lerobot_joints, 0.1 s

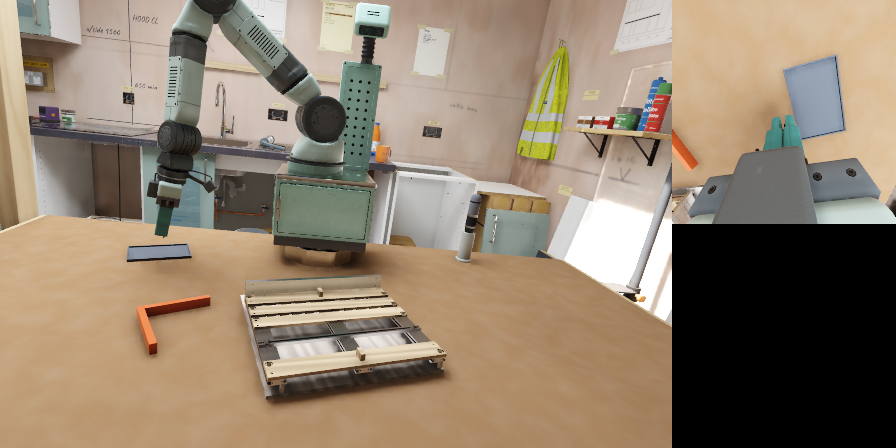R joints 77 43 11 132 57 -10 -55, 146 -385 845, 6 -17 -98, -95 -32 0, 6. Camera 1062 -43 1160, -96 8 -27, 5 99 11
{"j1.pos": 76.7, "j2.pos": 43.4, "j3.pos": 11.0, "j4.pos": 131.9, "j5.pos": 57.3, "j6.pos": -9.8, "j7.pos": -55.5, "grip.pos": 6}

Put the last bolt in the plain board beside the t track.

{"j1.pos": 62.6, "j2.pos": 42.2, "j3.pos": -3.0, "j4.pos": 130.3, "j5.pos": 65.0, "j6.pos": 1.3, "j7.pos": -58.1, "grip.pos": 0}
